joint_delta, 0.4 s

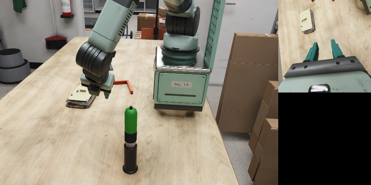R joints -70 47 -18 106 -16 58 -16, 287 226 173, 11 -62 -78, -98 7 -20, 43. Camera 110 936 563, 5 -88 -47, -100 -7 3

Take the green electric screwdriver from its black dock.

R472374566539550416505509
